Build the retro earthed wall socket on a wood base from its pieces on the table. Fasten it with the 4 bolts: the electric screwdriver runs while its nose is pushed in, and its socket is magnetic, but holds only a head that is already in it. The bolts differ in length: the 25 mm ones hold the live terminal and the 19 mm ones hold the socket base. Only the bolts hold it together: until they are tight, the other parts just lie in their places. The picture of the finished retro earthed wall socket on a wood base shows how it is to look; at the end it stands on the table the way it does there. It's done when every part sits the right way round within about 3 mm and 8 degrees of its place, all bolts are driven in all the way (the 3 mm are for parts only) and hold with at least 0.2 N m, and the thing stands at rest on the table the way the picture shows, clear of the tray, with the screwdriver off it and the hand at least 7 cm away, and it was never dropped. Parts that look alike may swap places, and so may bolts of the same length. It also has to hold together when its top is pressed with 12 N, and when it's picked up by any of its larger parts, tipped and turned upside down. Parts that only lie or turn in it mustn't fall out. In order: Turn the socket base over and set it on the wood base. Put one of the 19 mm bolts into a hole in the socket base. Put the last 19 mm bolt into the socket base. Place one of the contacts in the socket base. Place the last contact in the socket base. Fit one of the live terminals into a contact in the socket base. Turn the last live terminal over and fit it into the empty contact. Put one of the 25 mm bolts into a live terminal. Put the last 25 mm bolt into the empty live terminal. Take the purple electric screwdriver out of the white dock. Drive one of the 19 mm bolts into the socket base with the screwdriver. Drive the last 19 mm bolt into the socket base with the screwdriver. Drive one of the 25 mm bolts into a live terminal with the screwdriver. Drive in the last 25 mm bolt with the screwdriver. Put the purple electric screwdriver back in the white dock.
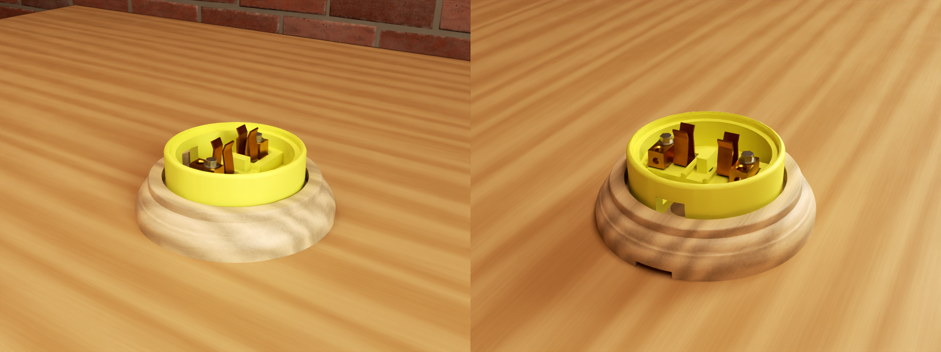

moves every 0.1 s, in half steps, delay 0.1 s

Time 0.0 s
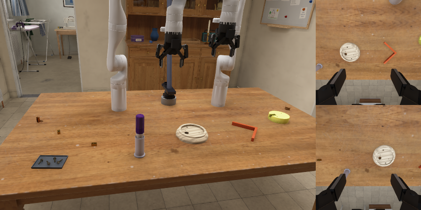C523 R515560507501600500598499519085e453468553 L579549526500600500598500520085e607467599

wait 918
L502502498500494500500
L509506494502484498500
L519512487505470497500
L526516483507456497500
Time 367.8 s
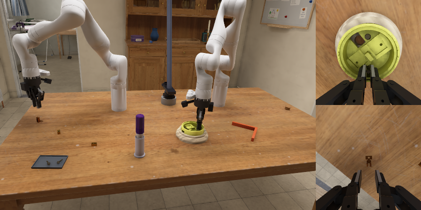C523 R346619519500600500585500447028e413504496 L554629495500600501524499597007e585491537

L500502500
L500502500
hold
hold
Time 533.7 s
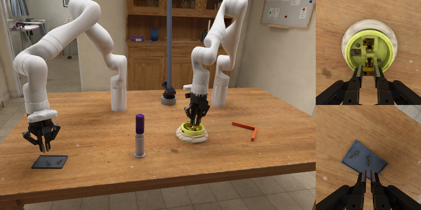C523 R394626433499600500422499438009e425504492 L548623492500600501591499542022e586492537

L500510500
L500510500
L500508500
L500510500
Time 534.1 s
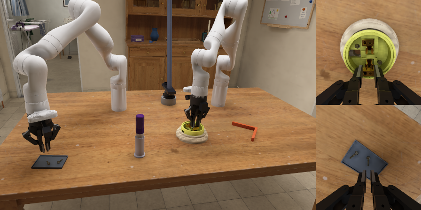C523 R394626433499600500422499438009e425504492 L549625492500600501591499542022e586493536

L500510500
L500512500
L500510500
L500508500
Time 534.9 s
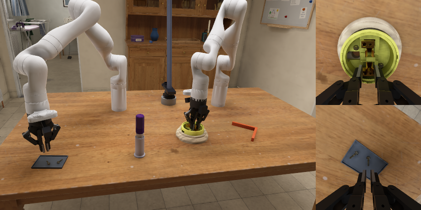C523 R394626433499600500422499438009e425504492 L548628491500600501591500542022e585494534

hold
L500502500
hold
hold
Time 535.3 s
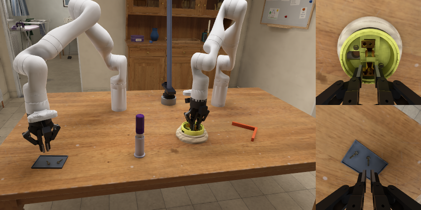C523 R394626433499600500422499438009e425504492 L549629491500600501591499542022e585495534

L498500500
hold
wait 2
L502500500500500500515
L502500500500500500504
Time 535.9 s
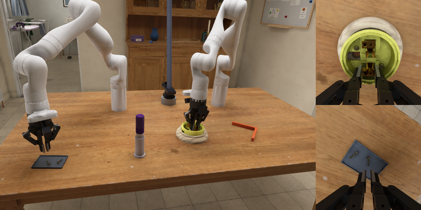C523 R394626433499600500422499438009e425504492 L548629491500600501591499542022e585495534

hold
hold
hold
L498498500
hold
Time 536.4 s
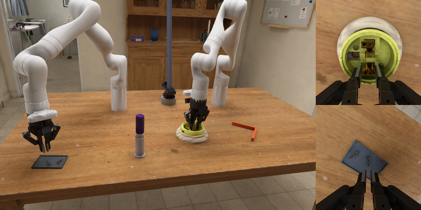C523 R394626433499600500422499438009e425504492 L549629491500600501591499542027e585495534

L500496500
L502494500
L502490500
L502486500
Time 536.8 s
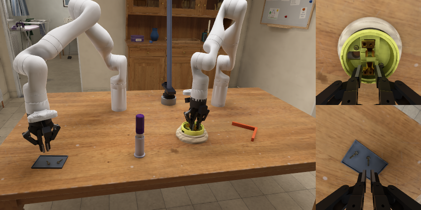C523 R394626433499600500422499438009e425504492 L549628491500600501591500542027e585494534

L500480500
L500474500
L500464500
L500458500
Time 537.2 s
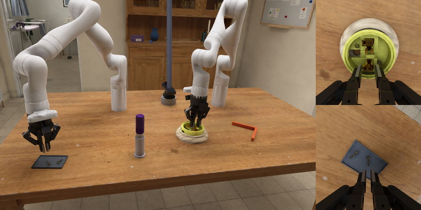C523 R394626433499600500422499438009e425504492 L549623492500600501591500542027e587491537

L498462500
L498472502
L502484500
hold
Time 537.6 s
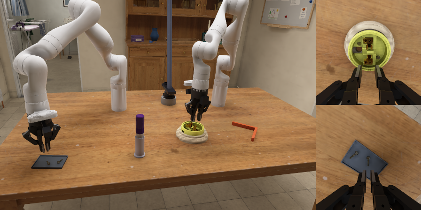C523 R394626433499600500422499438009e425504492 L548616492500600501591500542027e588489540

hold
hold
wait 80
R500502500
R498512500
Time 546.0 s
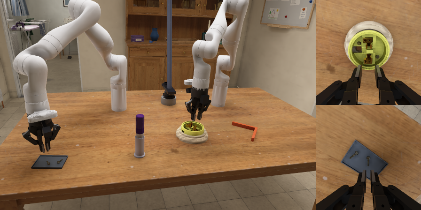C523 R394626433499600500422499438009e425504492 L549616492500600501591500542027e588489540

R498524502
R499538504
R500544502e499520484
R500540500
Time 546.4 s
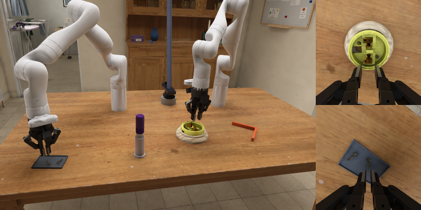C523 R394633434499600500422499438009e424507490 L549616492500600501591500542027e588489540

R500532500
R500518498
R500516500
R500514500
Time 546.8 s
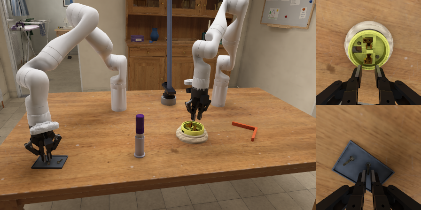C523 R394638434499600500422499438009e424509488 L549616492500600501591500542027e588489540

R500512500
R500506500
hold
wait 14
R500502500500500500495
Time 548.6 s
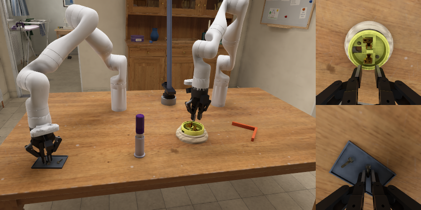C523 R394639434499600500422499438009e424510488 L549616492500600501591500542027e588489540

hold
hold
hold
R500498500
R500486500
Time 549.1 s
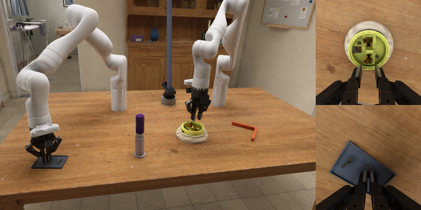C523 R394639434499600500422499438004e424510488 L549616492500600501591500542027e588489540

R500472500
R500456500
R502458502
R500464500
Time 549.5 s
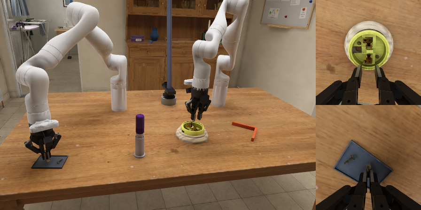C523 R394633434499600500422499438004e425506490 L549616492500600501591500542027e588489540

R498474498
R498488500
hold
hold
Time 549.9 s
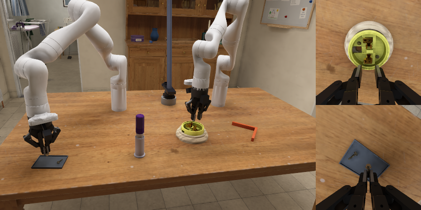C523 R394628434499600500422499438004e425505492 L549616492500600501591500542027e588489540

hold
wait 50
R502496500
R508484502500498498500
R517466505499492496500
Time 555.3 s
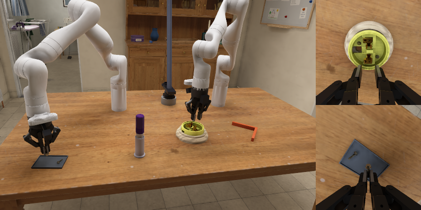C523 R395627434500600500422500437004e425504492 L549616492500600501591500542027e588489540

R529442508500488492500
R539426510500484490500
R549414510498478487500
R558412514499474485500
